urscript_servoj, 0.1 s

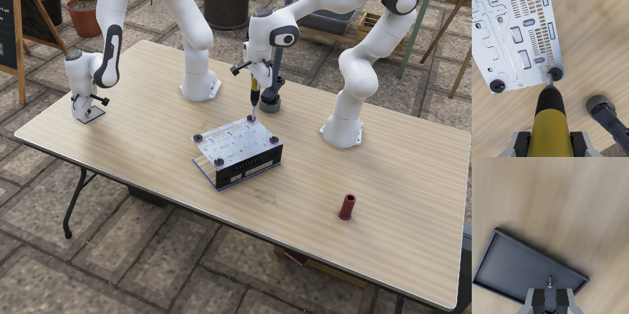R joints -46 28 6 131 -8 22 -141, 469 -684 37, -1 1 -100, 95 32 0, 10. L joints 60 -24 -1 148 0 55 14, 267 18 299, 0 0 -100, -71 -71 0, 37. Camera 1611 505 1215, -68 -28 -68, -42 91 5
servoj([-0.7984, 0.4949, 0.1109, 2.2825, -0.1382, 0.3765, -2.4629]) # right
rq_move(223) # right
servoj([1.0460, -0.4159, -0.0183, 2.5903, -0.0085, 0.9641, 0.2503]) # left
rq_move(138) # left

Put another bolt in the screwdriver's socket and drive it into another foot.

servoj([1.0461, -0.4127, -0.0178, 2.5934, -0.0089, 0.9600, 0.2505]) # left
rq_move(255) # left
